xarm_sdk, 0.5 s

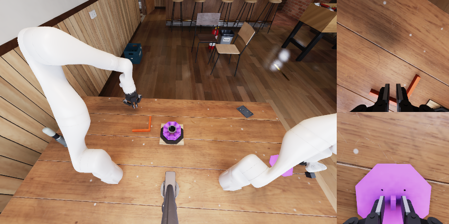R 166 -691 31, 0 0 -100, -20 98 0, 26. L 482 270 161, 0 0 -100, 50 -87 0, 11. Camera -85 4 819, 62 3 -79, 5 -100 0
right.set_servo_cartesian([166.4, -691.2, 30.8, 180.0, -0.1, -168.7])
right.set_gripper_position(263)
left.set_servo_cartesian([482.1, 270.2, 161.5, -180.0, -0.1, 29.9])
left.set_gripper_position(106)

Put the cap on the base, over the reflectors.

right.set_servo_cartesian([166.5, -690.9, 30.8, 180.0, -0.1, -168.6])
right.set_gripper_position(4)
left.set_servo_cartesian([481.8, 270.1, 161.2, -180.0, -0.1, 29.9])
